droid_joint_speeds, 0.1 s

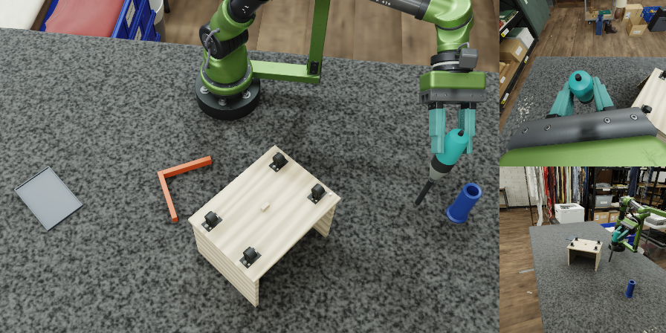R joints -50 26 28 74 -93 82 -125, 353 450 359, 84 10 -54, 17 -98 9, 37. Camera 894 192 1108, -52 -8 -85, -13 99 -1

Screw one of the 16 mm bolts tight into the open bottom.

[0.06, -0.30, -0.26, 0.20, -0.04, 0.47, 0.07, 0.71]
